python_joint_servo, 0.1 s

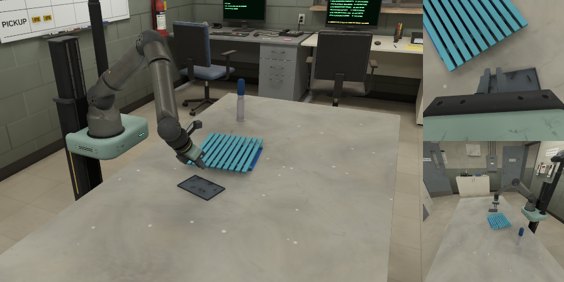R joints -1 45 -36 100 67 70 42, 571 -104 65, 20 55 -81, 94 -35 0, 11. Torso joints 432. Base. Camera 1154 -1168 725, -41 81 -42, 90 44 -2
arm.servo_j([-0.018, 0.787, -0.627, 1.737, 1.161, 1.229, 0.731])
arm.gripper.move(0.011)
torso.move(0.432)
base.move(0.000, 0.000, 0.000)

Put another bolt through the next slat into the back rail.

arm.servo_j([0.016, 0.768, -0.616, 1.803, 1.263, 1.181, 0.748])
